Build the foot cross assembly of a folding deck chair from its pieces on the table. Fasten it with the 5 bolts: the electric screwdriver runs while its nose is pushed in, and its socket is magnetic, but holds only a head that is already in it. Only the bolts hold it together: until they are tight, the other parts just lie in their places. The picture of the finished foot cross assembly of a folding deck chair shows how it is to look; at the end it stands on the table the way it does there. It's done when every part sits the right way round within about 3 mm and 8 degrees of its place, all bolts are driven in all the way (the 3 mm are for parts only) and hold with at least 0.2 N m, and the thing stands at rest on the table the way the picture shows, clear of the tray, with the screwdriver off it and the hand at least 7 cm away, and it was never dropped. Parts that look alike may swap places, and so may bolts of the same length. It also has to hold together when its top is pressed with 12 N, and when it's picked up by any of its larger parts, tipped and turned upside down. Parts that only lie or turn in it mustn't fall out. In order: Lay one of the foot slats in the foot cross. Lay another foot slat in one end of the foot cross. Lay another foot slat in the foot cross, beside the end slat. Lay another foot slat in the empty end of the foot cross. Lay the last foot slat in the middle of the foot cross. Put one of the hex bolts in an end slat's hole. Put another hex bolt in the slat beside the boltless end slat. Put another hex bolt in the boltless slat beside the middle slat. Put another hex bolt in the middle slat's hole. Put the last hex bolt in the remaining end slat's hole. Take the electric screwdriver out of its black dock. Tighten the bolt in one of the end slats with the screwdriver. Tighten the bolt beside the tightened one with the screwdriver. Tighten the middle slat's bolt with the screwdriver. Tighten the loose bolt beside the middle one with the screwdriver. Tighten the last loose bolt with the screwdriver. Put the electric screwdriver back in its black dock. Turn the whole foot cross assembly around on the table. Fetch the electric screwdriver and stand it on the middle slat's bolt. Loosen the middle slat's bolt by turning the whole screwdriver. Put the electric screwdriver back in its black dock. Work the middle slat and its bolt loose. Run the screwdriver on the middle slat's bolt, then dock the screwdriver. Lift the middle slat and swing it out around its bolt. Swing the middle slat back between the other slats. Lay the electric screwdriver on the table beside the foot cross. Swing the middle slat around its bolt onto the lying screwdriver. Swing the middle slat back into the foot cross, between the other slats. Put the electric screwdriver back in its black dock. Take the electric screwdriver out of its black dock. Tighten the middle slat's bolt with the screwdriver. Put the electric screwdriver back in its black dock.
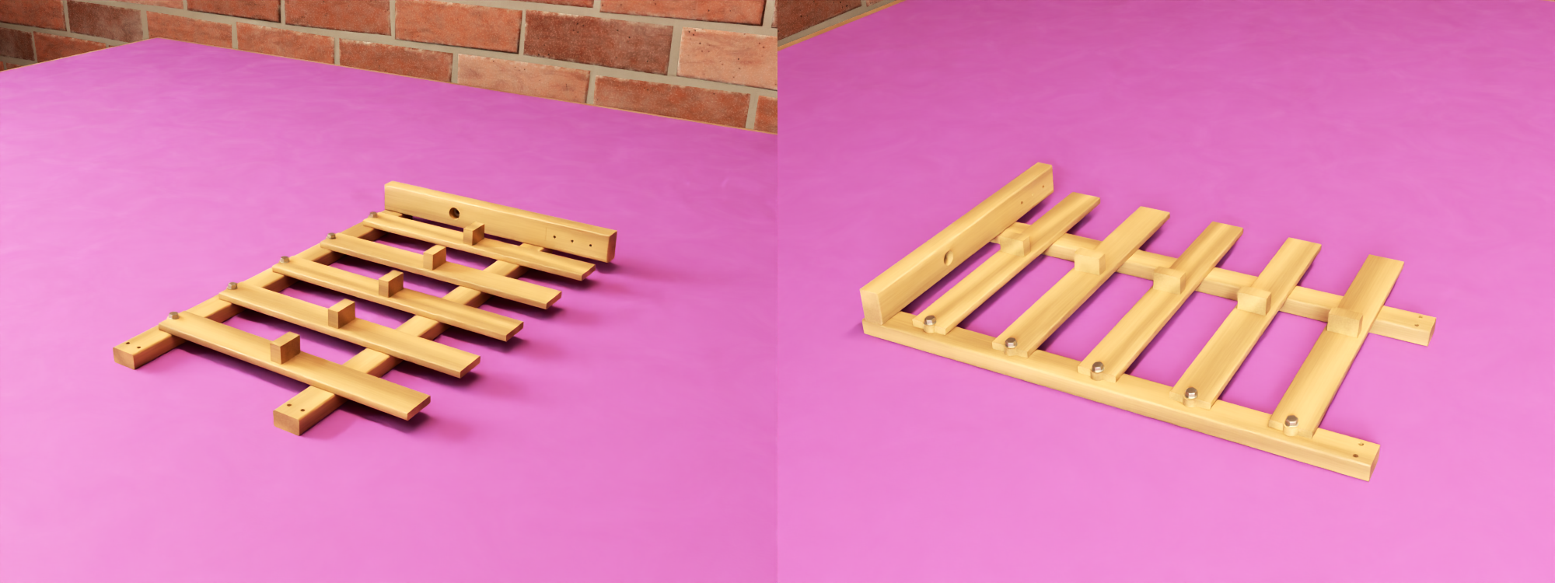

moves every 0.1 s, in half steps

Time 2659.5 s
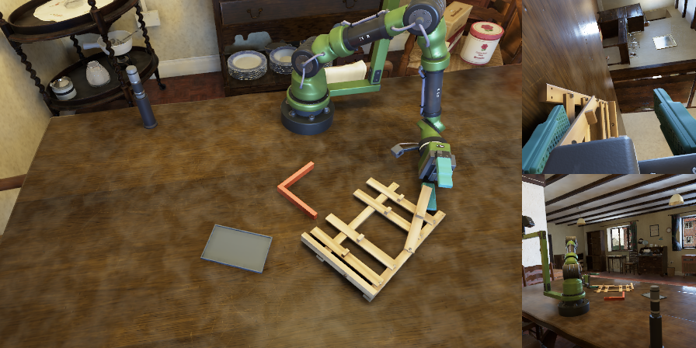C548 R602667380481513403498401487094e590586444

hold
hold
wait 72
R500500500500502500500
R501500499
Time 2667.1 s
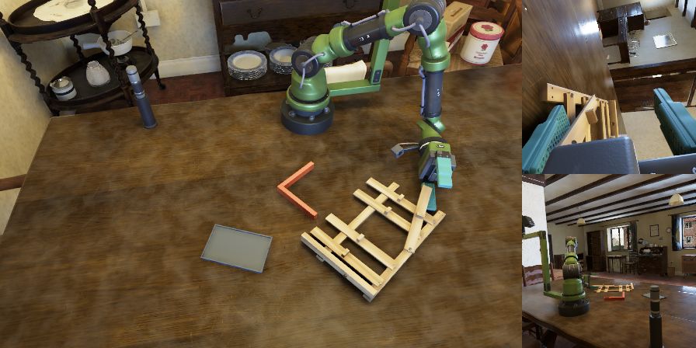C548 R602667380480513403498401487094e590586444

R503500497500502500500
R503500497500504500500
R503500497
R504500496500504500500
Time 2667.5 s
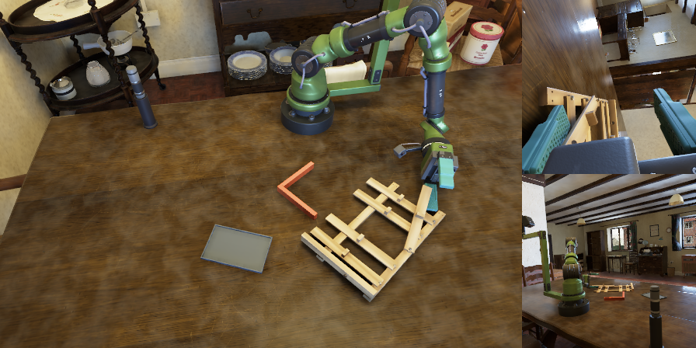C548 R603667379478513403497401488094e590587444

hold
R503500497500502500500
R503498497500504500500
R503500497
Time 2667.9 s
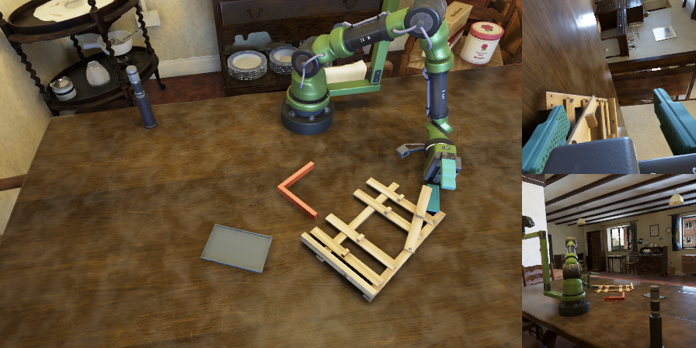C548 R604667379475513404497401488094e590587444

R503500497500502500500
R503498494499504501500
hold
hold
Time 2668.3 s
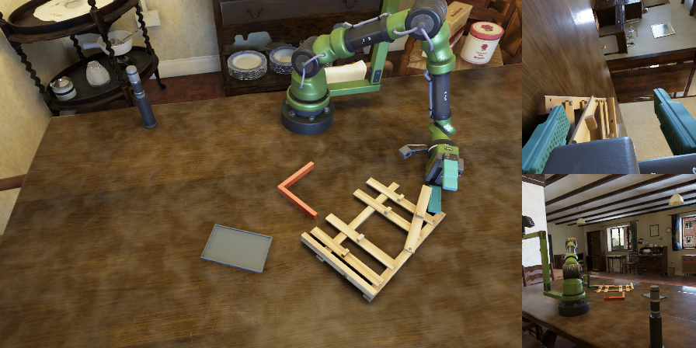C548 R604667378473512405497401488094e591588444

R501500501
hold
hold
hold
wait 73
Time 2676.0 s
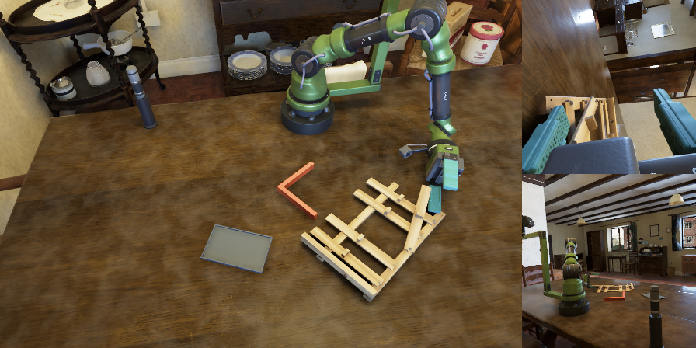C548 R604667378473512404497401488094e591588444

hold
hold
hold
hold
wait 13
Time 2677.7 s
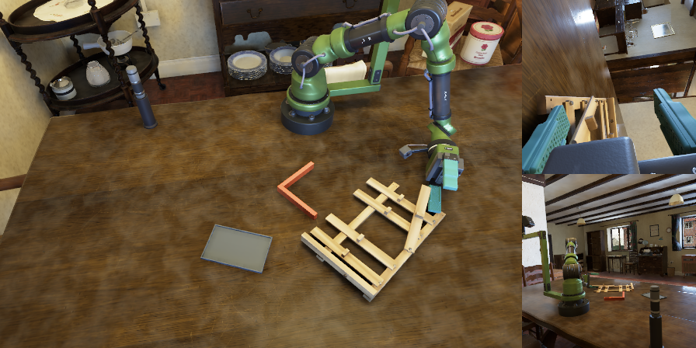C548 R604667378473512404497401488094e591588444

hold
hold
hold
hold
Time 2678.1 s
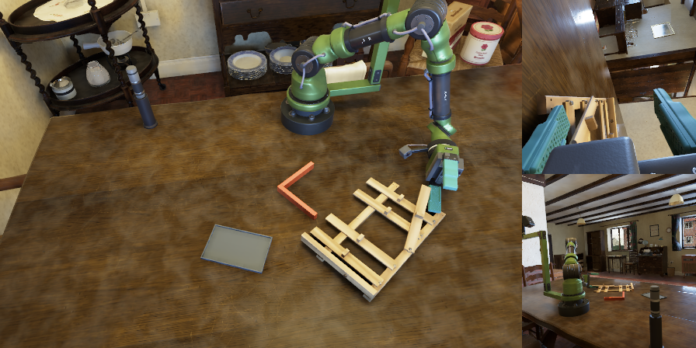C548 R604667378473512404497401488094e591588444

hold
hold
hold
hold
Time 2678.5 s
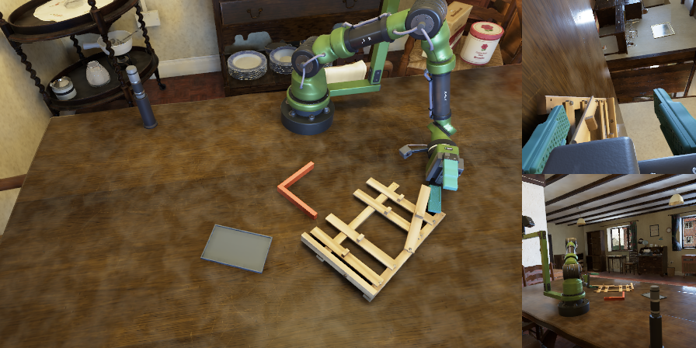C548 R604667378473512404497401488094e591588444

hold
hold
R500500500499500499500
R500500500499498499500
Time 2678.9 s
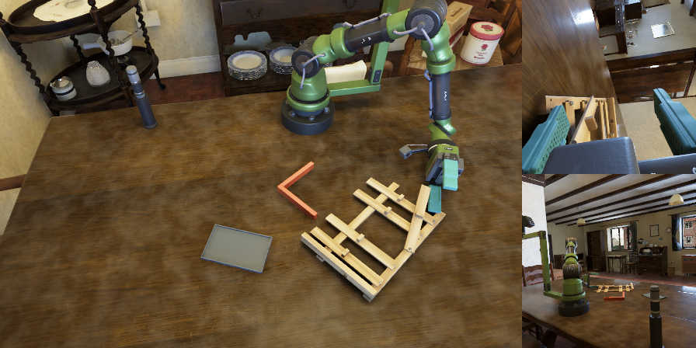C548 R604667378473512404497401489094e591588444

R501500499
R501500499500496500500
R500500500500494500500
R500500500500494500500
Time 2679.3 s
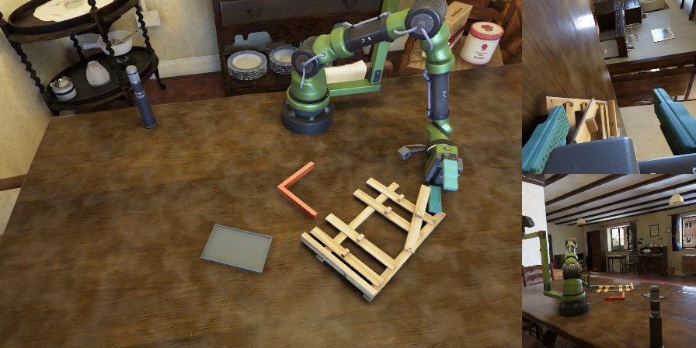C548 R604667378476512404497401489094e591588444

R500500500500494500500
R500502500501494501500
R500504500503496500500
R500504500
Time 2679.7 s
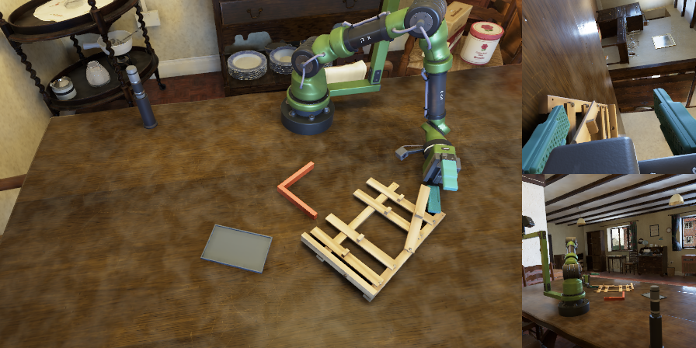C548 R604667378480513403498401488094e590587444

R500504500
R499506499
R499506499503498500500
R499506499
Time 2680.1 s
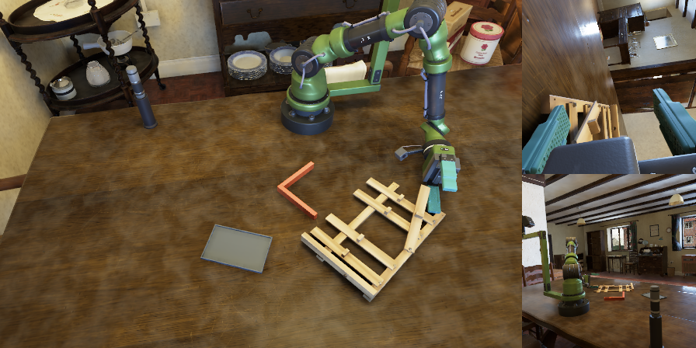C548 R604667378481513403497401487093e590587443

R499508499
R499510499
R500512497503500500500
hold
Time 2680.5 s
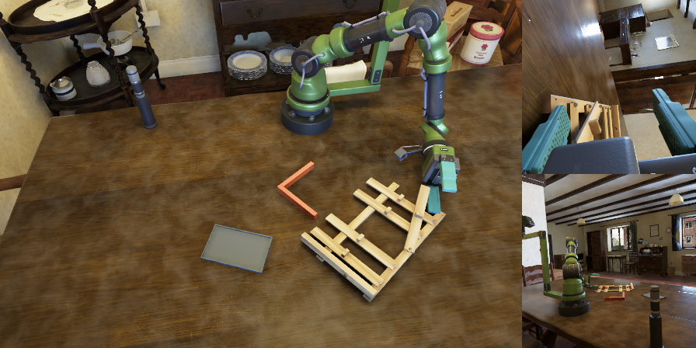C548 R604668378481514403497401486091e590587443

R499512496504500502500
R499512496506500500500
R499512496507500499500
R500512494507500499500
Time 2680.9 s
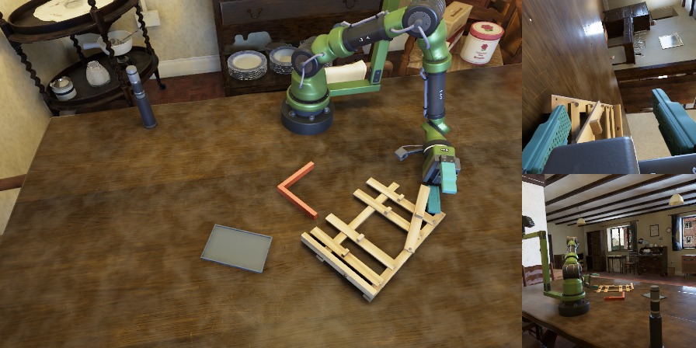C548 R604668377481517403496401484091e589586443

R500512494507500502500
R500512494508500500500
R499512496507500499500
R499512496507498499500
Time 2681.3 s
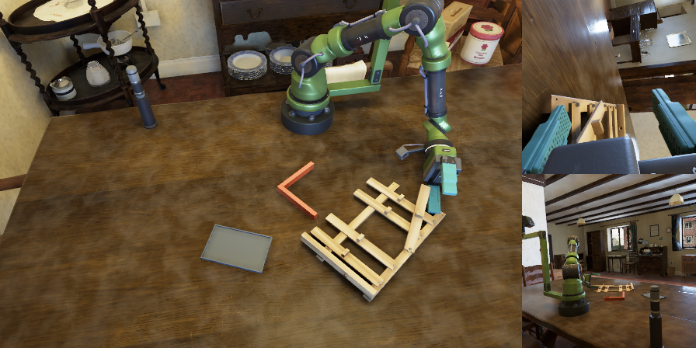C548 R604668377480521404495402480091e587585442

R499512496508498500500e488498484
R499512496508500500500
R499512496508500500500
R499514496508498500500
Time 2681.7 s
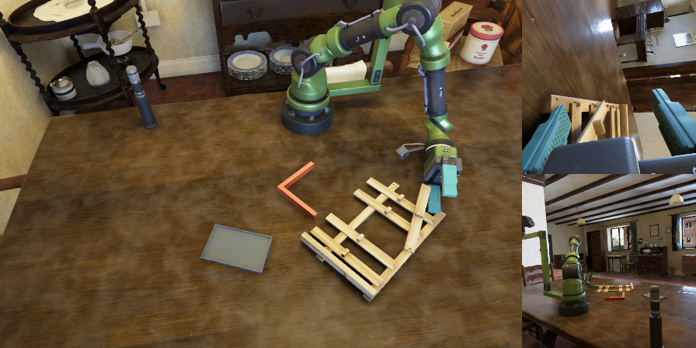C548 R604668376481525405494403476092e584583440

R499514496508498500500
R499514496508500500500
R499514496508500500500
R500514494508500500500
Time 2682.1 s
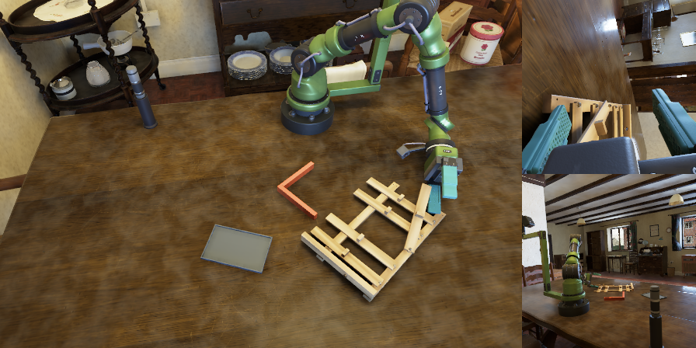C548 R604669376481528406494404472091e583582439

R499514496508498500500
R499514496
R499514496
hold
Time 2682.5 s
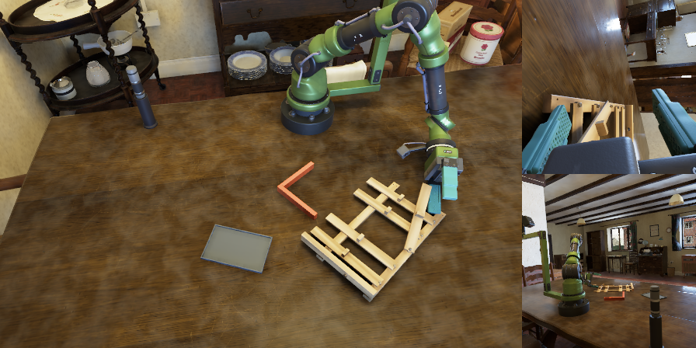C548 R604669375481531407493405470091e582581439

R499514496504500502500
hold
hold
hold
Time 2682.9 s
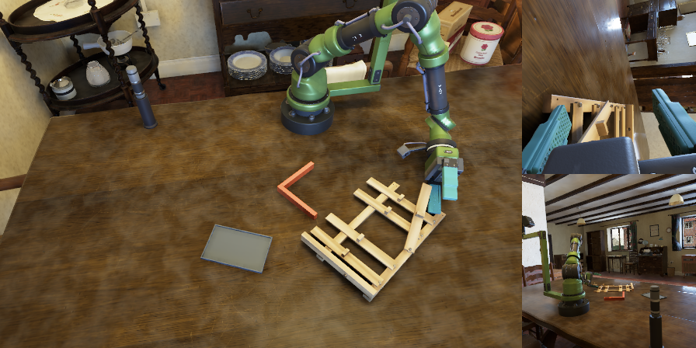C548 R604669375481531407493405469091e581581439

hold
hold
hold
hold
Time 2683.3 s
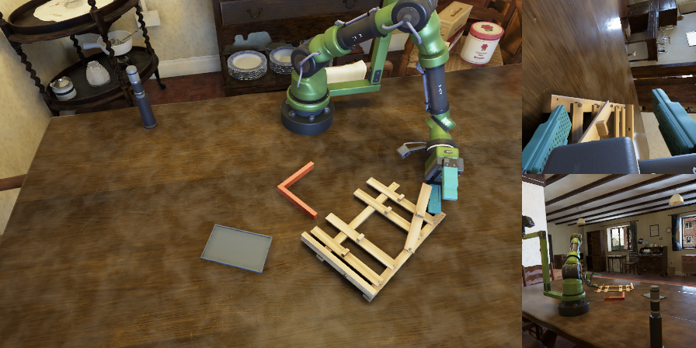C548 R604669375481531407493405469091e581581439

hold
hold
hold
hold
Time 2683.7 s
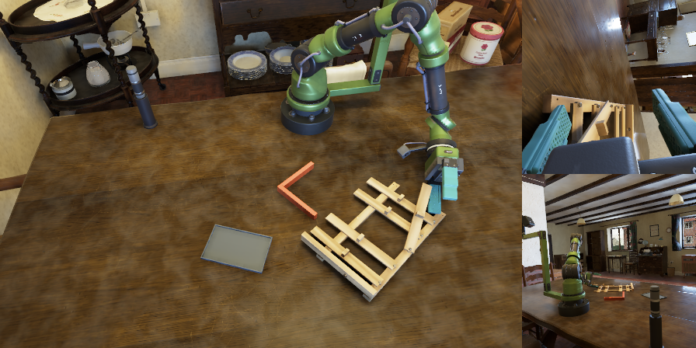C548 R604669375481531407493405470091e581581439

hold
hold
hold
hold
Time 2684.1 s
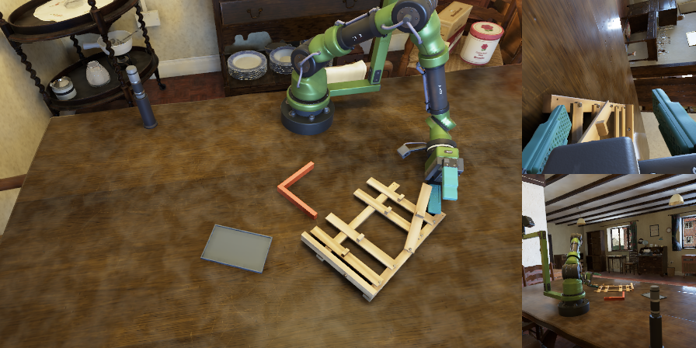C548 R604669375481531407493405470091e582581439

hold
hold
hold
hold
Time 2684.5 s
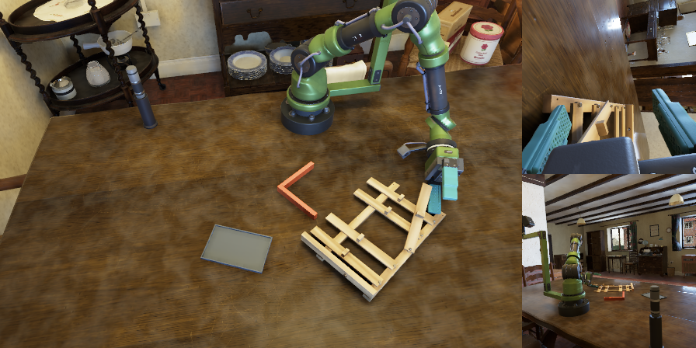C548 R604669375481531407493405470091e582581439

hold
hold
hold
hold
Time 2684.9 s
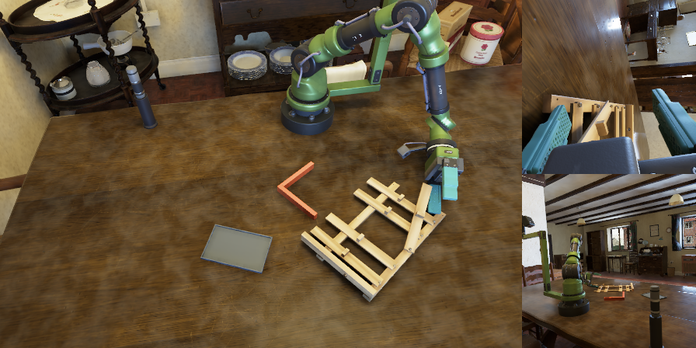C548 R604669375481531407493405470091e582581439

hold
hold
hold
hold
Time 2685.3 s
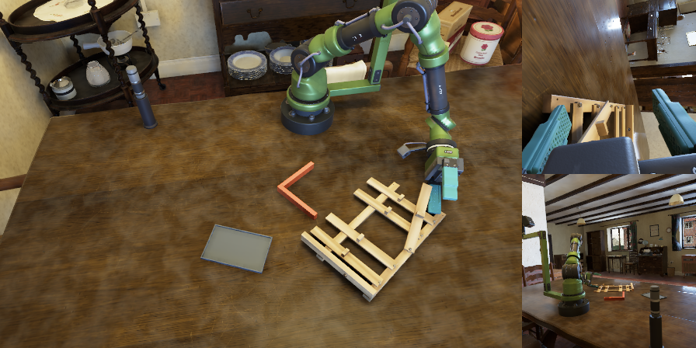C548 R604669375481531407493405470091e582581439

hold
hold
hold
hold
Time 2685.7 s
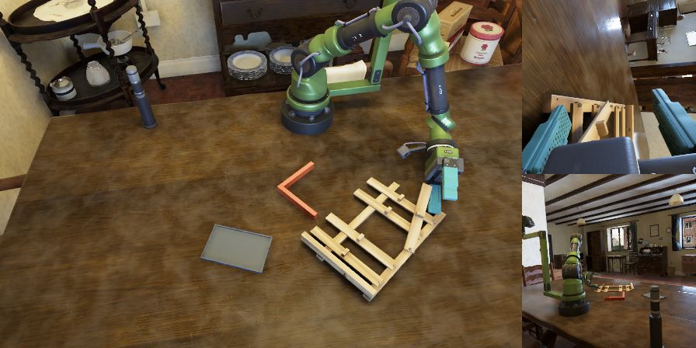C548 R604669375481531407493405470091e582581439

hold
hold
hold
hold
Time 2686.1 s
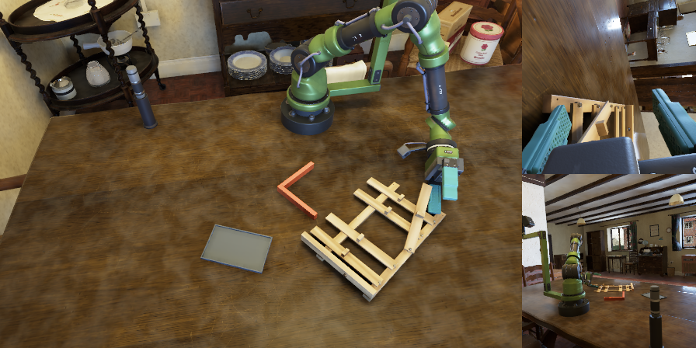C548 R604669375481531407493405470091e582581439

hold
hold
hold
hold
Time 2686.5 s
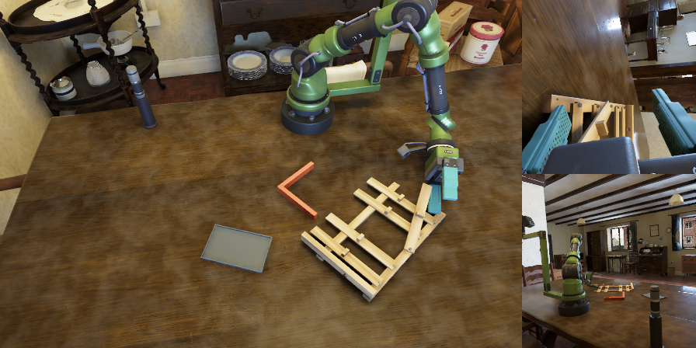C548 R604669375481531407493405470091e582581439

hold
hold
hold
hold
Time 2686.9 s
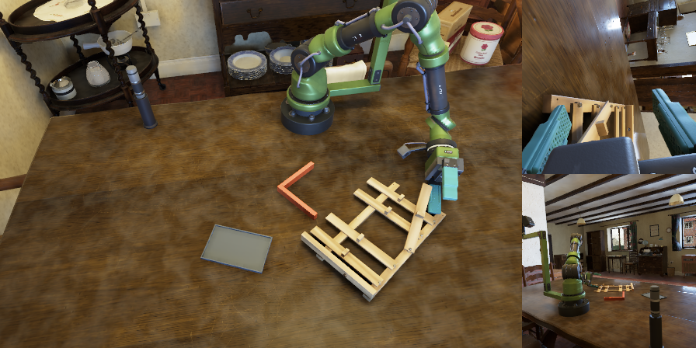C548 R604669375481531407493405470091e582581439

hold
hold
hold
hold
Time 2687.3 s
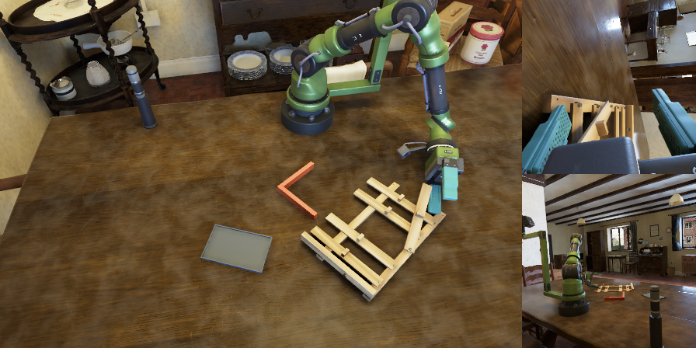C548 R604669375481531407493405470091e582581439

hold
hold
hold
hold
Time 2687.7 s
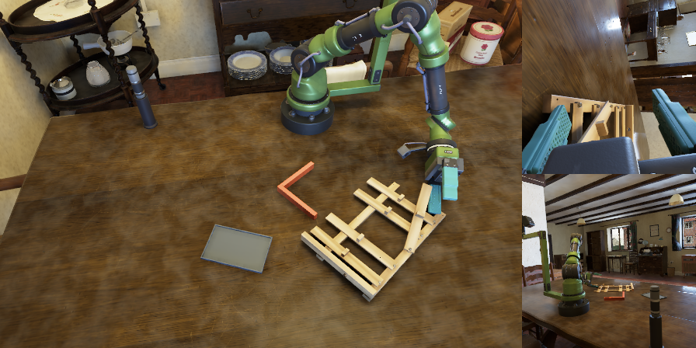C548 R604669375481531407493405470091e582581439

hold
hold
hold
hold
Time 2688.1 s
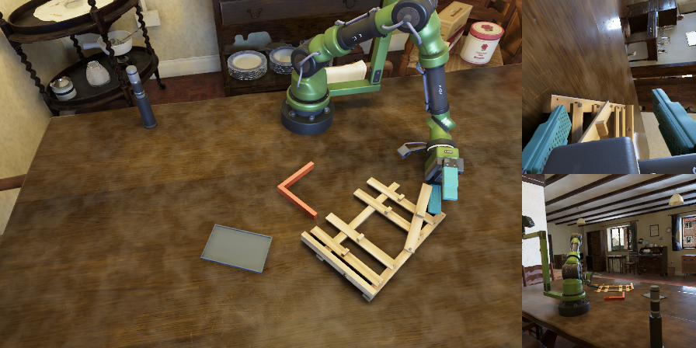C548 R604669375481531407493405470091e582581439

hold
hold
hold
hold
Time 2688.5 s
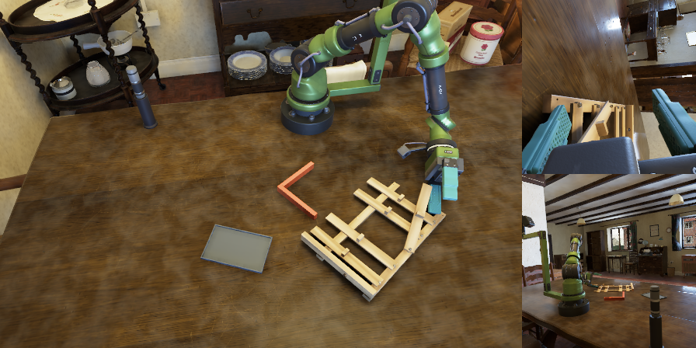C548 R604669375481531407493405470091e582581439

hold
hold
hold
hold
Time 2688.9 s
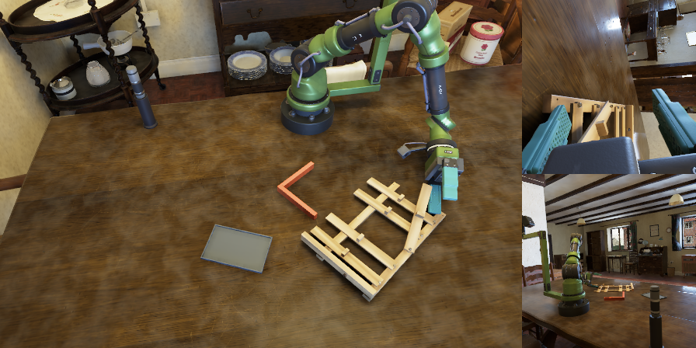C548 R604669375481531407493405470091e582581439

hold
hold
hold
hold
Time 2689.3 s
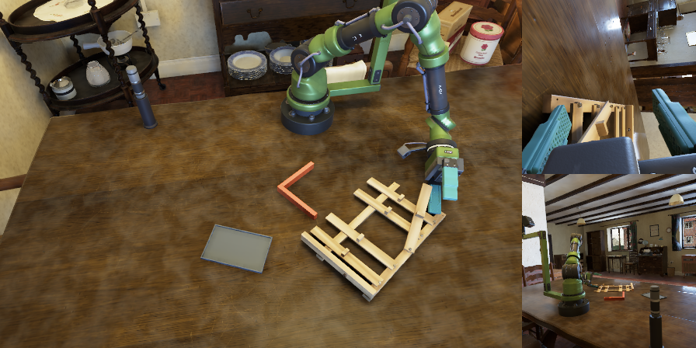C548 R604669375481531407493405470091e582581439

hold
hold
hold
hold
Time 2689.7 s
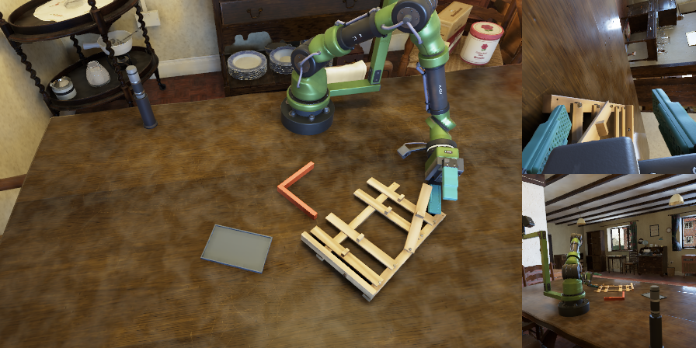C548 R604669375481531407493405470091e582581439

hold
hold
hold
hold
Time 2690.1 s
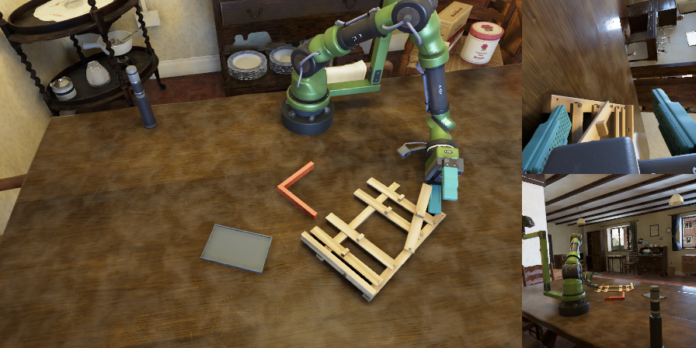C548 R604669375481531407493405470091e582581439

hold
hold
hold
hold
